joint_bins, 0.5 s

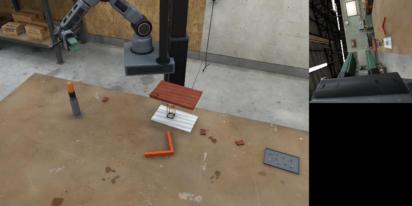R joints -14 36 98 79 102 -45, 433 277 290, -50 87 0, 0 0 -100, 27. Torso joints 460. Base. Camera 145 1593 979, -8 -76 -65, -99 10 0

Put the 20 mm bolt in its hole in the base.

122 128 129 129 127 128 74 128 77 128 127
